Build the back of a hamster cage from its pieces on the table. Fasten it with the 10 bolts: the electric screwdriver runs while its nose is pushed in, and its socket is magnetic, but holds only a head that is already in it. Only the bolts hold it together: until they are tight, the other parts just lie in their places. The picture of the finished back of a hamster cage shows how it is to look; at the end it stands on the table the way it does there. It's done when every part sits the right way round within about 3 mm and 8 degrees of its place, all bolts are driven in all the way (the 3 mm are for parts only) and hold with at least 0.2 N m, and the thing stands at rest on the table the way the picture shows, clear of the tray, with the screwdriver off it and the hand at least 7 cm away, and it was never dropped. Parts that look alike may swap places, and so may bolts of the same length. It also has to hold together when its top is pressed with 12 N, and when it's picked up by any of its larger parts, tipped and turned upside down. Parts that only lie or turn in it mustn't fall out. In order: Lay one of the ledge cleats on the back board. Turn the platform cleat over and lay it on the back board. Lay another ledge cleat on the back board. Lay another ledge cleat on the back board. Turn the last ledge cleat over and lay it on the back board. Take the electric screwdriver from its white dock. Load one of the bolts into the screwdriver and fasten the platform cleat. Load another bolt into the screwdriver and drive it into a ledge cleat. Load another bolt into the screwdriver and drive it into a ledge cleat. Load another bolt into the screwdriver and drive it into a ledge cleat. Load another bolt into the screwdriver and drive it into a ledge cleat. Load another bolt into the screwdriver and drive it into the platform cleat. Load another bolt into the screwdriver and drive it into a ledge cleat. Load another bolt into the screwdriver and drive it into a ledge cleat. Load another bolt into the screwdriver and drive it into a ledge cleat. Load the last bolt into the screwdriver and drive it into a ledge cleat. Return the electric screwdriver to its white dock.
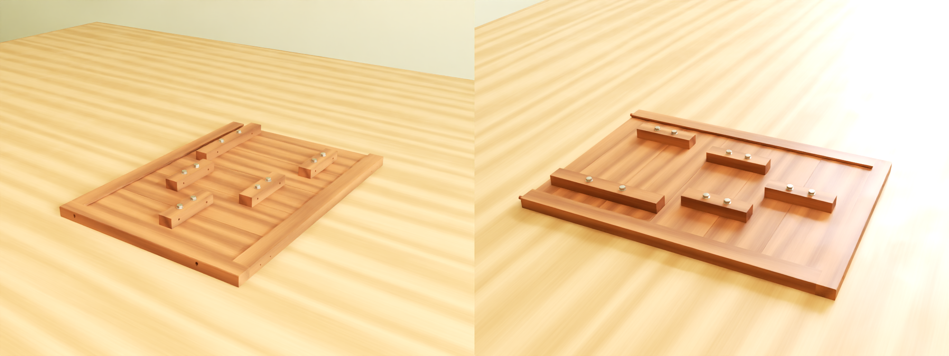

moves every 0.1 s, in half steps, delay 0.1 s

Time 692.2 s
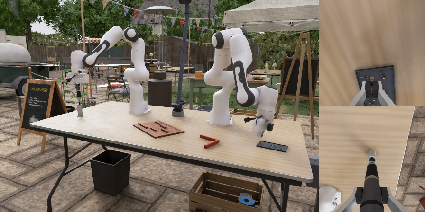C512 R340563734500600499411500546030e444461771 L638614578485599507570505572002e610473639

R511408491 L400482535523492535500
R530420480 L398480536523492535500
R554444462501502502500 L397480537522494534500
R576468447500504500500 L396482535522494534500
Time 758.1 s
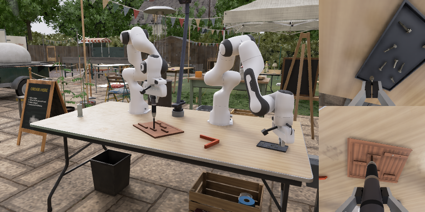C512 R494575633496600504435494576030e454471725 L664618556503600500510500599002e617485625

R543512450529500522500 L418476538512506525500
R542516448528500521500 L402482546515508530500
R543518447526500522500 L397484546516508532500
R540510454522500517500 L394484545516508532500
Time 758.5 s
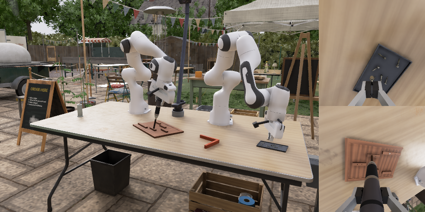C512 R503577623477593527440464571030e461489703 L646613564486599508515494599002e616478633

R534494464513500511500 L395486547517510534500
R528464477501500502500 L397482546516510535500
R527434491493498495500 L399480549514508536500
R527408498487498489500 L398480548513506534500
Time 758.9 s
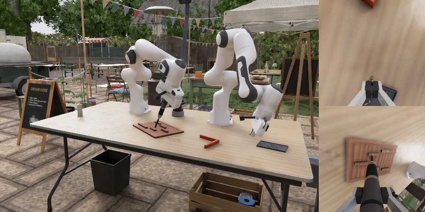C512 R509576617470589535442454568030e467499698 L627611572467593518523489597002e616475637

R528402500486500487500 L398482548513506534500
R528404500486500487500 L395484547514508536500
R532402500486500487500 L397484550512508537500
R540402497482500485500 L397486550511506535500
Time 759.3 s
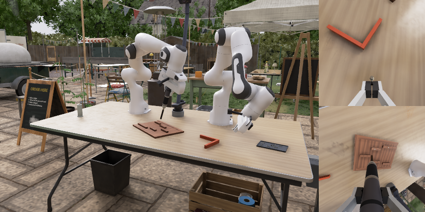C512 R515557616478594525438467571030e467490704 L606607582448580528531487594002e615473640

R546408496480500482500 L398486548511504535500
R555430498476500479500 L398486548511506535500
R556460500473500477500e484462540 L399486549512506537500
R545490502477500481500 L397484550510504538500
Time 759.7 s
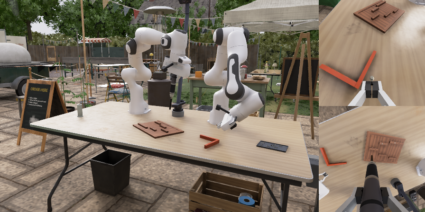C512 R524538616491599511435486575030e466482711 L584604592431563536538489592002e612472641

R522510499487500489500 L397486550509502536500
R508516498 L396486549509502536500
R500510500499500498500 L397486546511504535500
R500502500 L399486545509502536500
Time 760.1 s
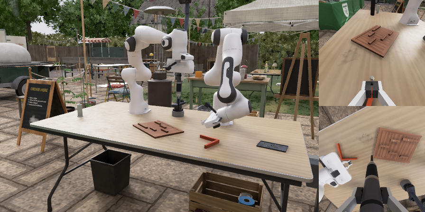C512 R531539616500600500435500576030e464478715 L560600603418538542543494590002e608475637

L400488547509502536500
L406490545509500532500
L414488539508500525500
L434490529505500516500
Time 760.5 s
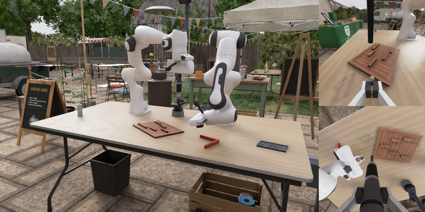C512 R531539616500600500435501576030e464478715 L539598612412516545546499589002e603480631

L455492522
L478496513
hold
L498500501
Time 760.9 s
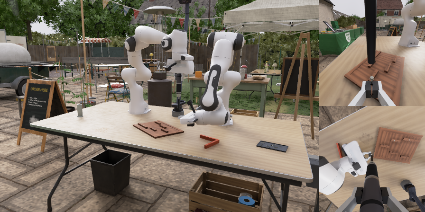C512 R531539616500600500435500576030e464478715 L531596616412511546546500589002e601480632

hold
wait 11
R500506500
R501522502
R501532502
